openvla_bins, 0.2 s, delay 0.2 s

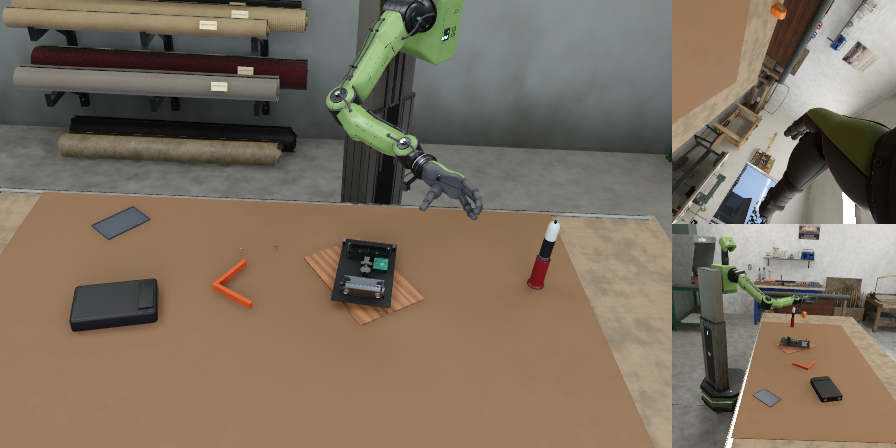R 258 -31 1418, -14 63 -76, 99 14 -7, 96, tips 15 -12 123, 21 104 125, 4 107 125, -12 106 122. Base. Camera 1953, 4 -80 -60

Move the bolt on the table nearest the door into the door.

128 128 128 128 128 128 205 128 128 128 125 128 128 128 93 106 129 91 113 128 128 128
